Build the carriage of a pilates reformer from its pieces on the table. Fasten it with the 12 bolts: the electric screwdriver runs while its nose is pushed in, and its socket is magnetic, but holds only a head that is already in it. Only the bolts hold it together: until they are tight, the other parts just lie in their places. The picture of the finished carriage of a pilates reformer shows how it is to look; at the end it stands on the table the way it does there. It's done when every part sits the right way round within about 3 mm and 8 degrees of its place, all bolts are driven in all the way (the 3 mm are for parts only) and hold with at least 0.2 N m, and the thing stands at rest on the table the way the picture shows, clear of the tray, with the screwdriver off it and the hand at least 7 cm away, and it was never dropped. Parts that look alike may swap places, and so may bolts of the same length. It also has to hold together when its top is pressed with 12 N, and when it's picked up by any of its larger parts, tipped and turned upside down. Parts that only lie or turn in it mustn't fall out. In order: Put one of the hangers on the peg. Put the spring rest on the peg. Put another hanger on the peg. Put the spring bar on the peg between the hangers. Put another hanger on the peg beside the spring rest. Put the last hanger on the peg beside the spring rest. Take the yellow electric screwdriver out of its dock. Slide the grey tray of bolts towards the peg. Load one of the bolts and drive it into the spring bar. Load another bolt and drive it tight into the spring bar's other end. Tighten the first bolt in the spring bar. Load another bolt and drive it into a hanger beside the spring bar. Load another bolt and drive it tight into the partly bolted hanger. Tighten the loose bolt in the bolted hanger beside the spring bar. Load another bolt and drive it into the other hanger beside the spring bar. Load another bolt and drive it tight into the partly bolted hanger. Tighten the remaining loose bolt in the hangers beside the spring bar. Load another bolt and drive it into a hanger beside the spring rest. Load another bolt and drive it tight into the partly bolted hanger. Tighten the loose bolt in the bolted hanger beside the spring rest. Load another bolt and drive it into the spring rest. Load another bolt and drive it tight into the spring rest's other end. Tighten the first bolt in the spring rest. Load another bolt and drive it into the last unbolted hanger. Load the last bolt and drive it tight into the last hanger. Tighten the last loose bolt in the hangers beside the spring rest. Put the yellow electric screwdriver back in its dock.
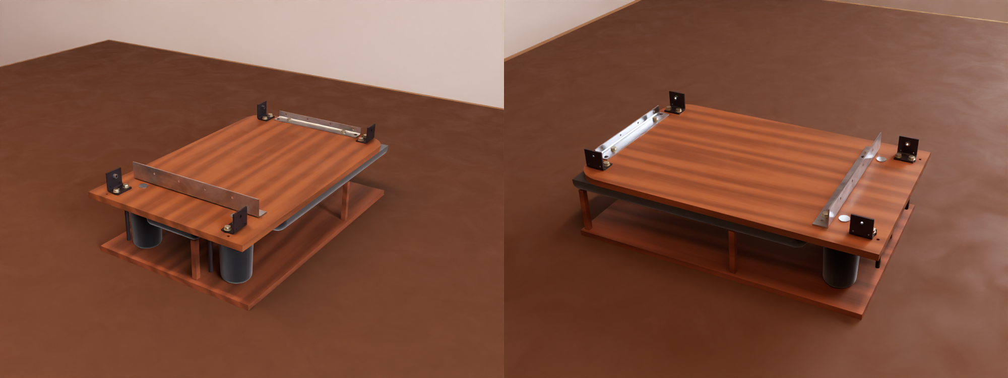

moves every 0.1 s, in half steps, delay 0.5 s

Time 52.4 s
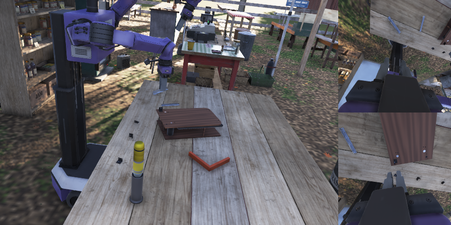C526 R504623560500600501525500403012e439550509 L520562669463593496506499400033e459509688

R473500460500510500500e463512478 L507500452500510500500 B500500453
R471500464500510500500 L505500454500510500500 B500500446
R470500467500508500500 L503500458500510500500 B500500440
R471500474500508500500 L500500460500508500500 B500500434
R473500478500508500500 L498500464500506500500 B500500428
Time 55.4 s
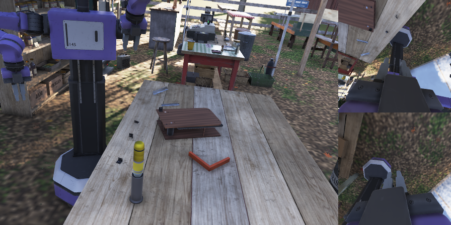C526 R357623497500600500416500446012e287551542 L465562516485593534407499462033e464512579

B562500500
B566500501
L501500502 B566500501
R502500499 B563500500
R500500500 B557500500
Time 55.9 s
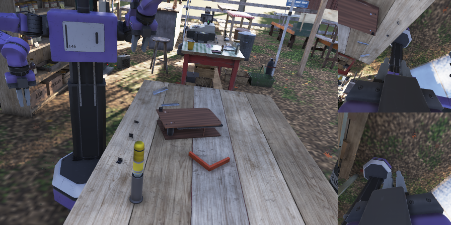C526 R367623482500600500418500442012e296550526 L475562506483593533409499458033e470509572

B548500500
B537500500
R498496507 L498496507 B524500500
B511500501
R502494506 L501496512499498498500 B502500506
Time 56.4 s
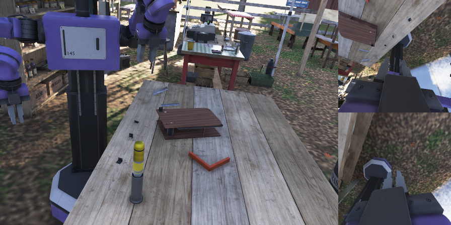C526 R376623450501600500419501442012e304550495 L484563474483593534409499458033e479509541

R514496505498498501500 L510496517499496498500 B499500517
R532496499498494501500 L526498525500492500500 B499500530
R552500493500488500500e540502477 L544502532498490501500 B500500543
R564500492500486500500 L552504539500488503500 B500500553
R564500499500486500500 L548500544500488500500 B500500563
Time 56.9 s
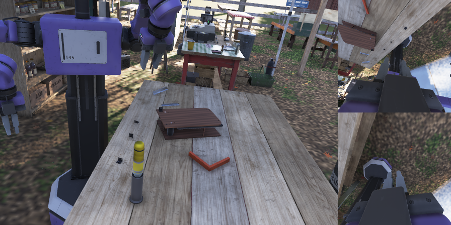C526 R380623436501600501419501441012e309550478 L488563460483592534409499458033e483509524

R556498505498488501500 L536498545500488500500 B500500570
R546498508499490498500 L527496542500490500500 B500500576
R538500507499492498500 L521498534500492500500 B500500579
R530500507e525506496 L516500528500494500500 B500500581
R520500507500496500500 L509500518 B500500581
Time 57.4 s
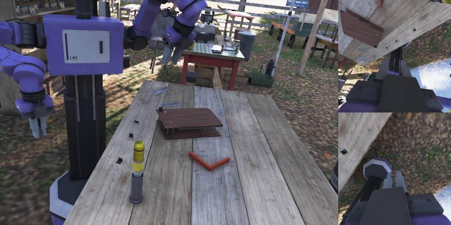C526 R408623434500600501432501426012e327550465 L508563480477593529420499440033e490506539

L504500512500498500500 B500500579
R498498501 L498498501 B500500575
R488498494500502500500 L494498489502502499500 B500500568
R479500488500506500500 L492498476502504499500 B500500560
R470500480500508500500 L492500463500508500500 B500500550
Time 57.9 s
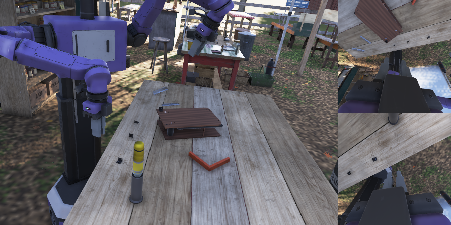C526 R454623444500600500461500408012e368549448 L532563521468593520445499417033e497503571

R462500473500510500500 L491500454500510500500 B500500539
R457500470500510500500 L490500447500510500500 B500500526
R452500466500512500500 L490498440500512500500 B500500514
R448500464500512500500e442508483 L489500436500512500500
R452500466500512500500 L490500440500512500500
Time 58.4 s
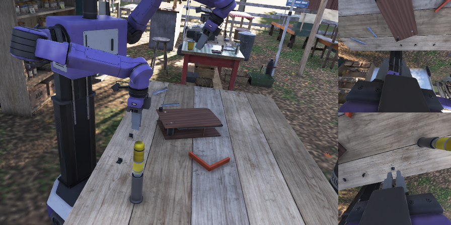C526 R482623460500600500484500401012e400550443 L541562553464593512466499406033e494503594

R462502473500510500500 L492500453500508500500
R476502485 L495500474500506500500
L500500490
R497498500
R500498500
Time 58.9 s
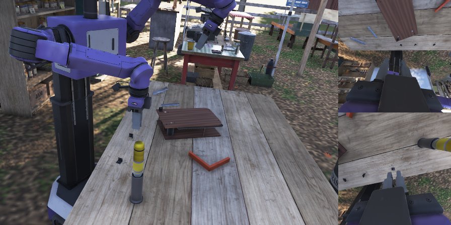C526 R480623459500600500482500402012e401549440 L540562551464593512464499407033e493507594

hold
hold
hold
hold
hold
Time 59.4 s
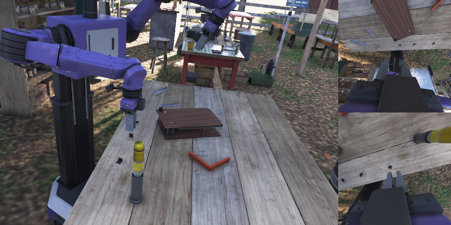C526 R476623456500600500479500402012e395550439 L539562546465593514461499408033e494508590

hold
hold
hold
hold
hold
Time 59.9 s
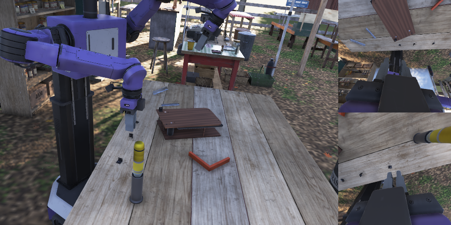C526 R476623456500600500479500402012e395550439 L539562546465593514461499408033e494508590

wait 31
L500500500500500500503
L499506506500498500500
L497516512500496497495
L490536527499492496500
L486554541500490493495
L482572556498486491500
L482582566500482490500
L480588570499480488500
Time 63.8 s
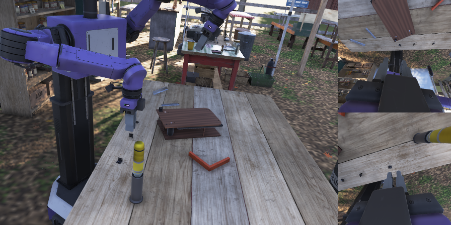C526 R476623456500600500479500402012e395550439 L539563546465593514461499408036e494508590

L482588569499480488496
L482590569499482488500
L483590568499482488500
L483590570502482489500
L484588572500480487497
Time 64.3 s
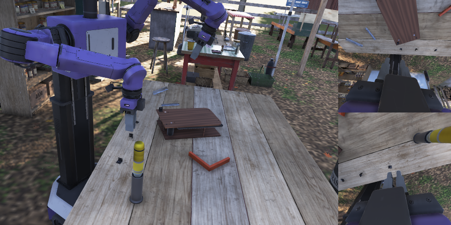C526 R476623456500600500479500402012e395550439 L536577556469595510471501404028e489503597

L482586573500480487507
L481586572499480488500
L480588570500482490500
L480590570500482490496
L480590570500482487500
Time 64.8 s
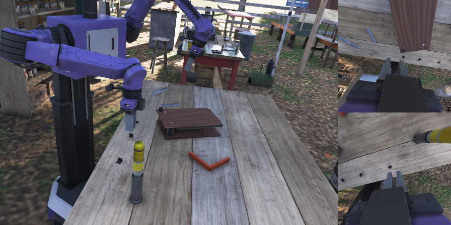C526 R476623456500600500479500402012e395550439 L532598572476597506485502401021e485499603

L481588572500480487496
L480588570500480487500
L482588569499482488500
L482588569499482488500
L483586568499482488497
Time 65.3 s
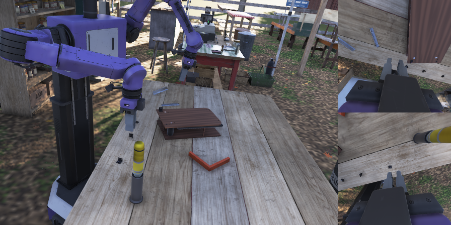C526 R476623456500600500479500402012e395550439 L528617588483599502500502400017e487499607

L482588569500480487507
L483588570502480489500
L481588572502480489500
L483586568500482490500
L487574550498488491500
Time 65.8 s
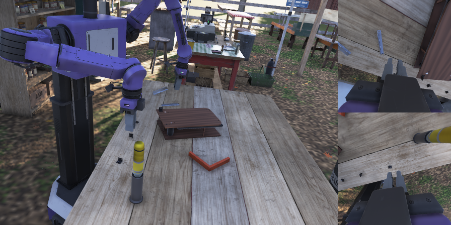C526 R476623456500600500479500402012e395550439 L524637603492600499515501401012e495505610

L492558529501494494503
L497534510
L498514501502498499495
hold
hold
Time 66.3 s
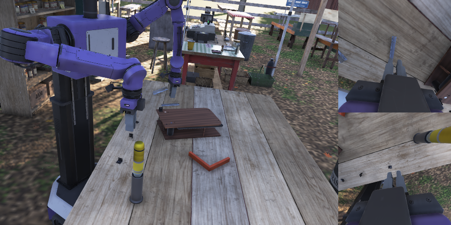C526 R476623456500600500479500402012e395550439 L520657618500600499530499404012e508517618

hold
L500500500
hold
hold
hold
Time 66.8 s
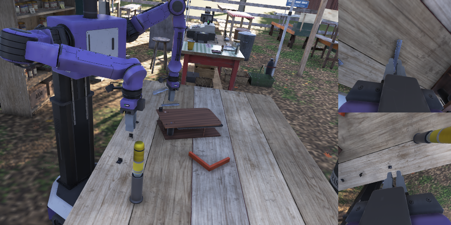C526 R476623455500600500479500402012e395550439 L520663620502600499532499405010e513524621

hold
hold
hold
hold
hold
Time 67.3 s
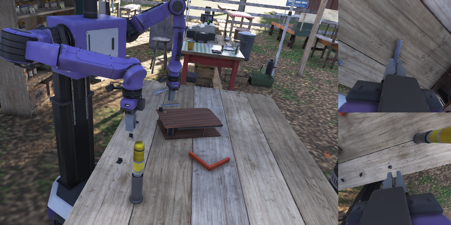C526 R476623456500600500479500402012e395550439 L520663620502600499532499405010e513524621

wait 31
L498506501
L500516503
L501524504
L501526504
L500526503
L498524501
L499518498
hold
hold
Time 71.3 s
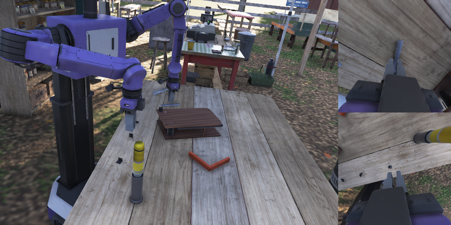C526 R476623456500600500479500402012e395550439 L520666621502600499532499405010e514526621

hold
L498500501500500500497
L498500501500500500507
L500500500500500500497
L500498500500500500497
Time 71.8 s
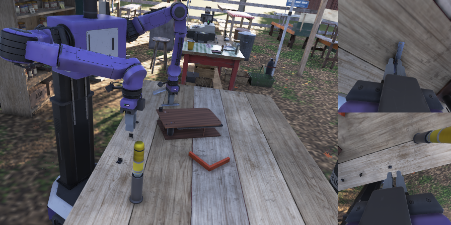C526 R476623456500600500479500402012e395550439 L520670621502600499532499405010e516531621

hold
hold
hold
hold
L500500500
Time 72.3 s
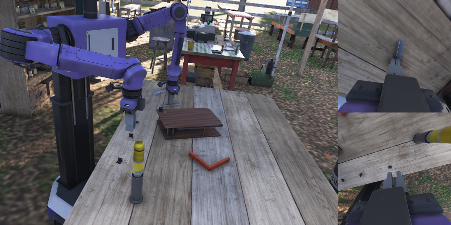C526 R476623456500600500479500402012e395550439 L519670621502600499532499405000e516531621

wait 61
R499504506496492501500 L500490500
R497508512491480502500 L500478500
R496512521485470504500 L503460498500502500500
R492514526484464505500 L508450491500508500500
R493516528481460504500 L522448476500518500500
R493518528481458504500 L536454461500530500500
R495518526481458504500e524504505 L549462448500540500500
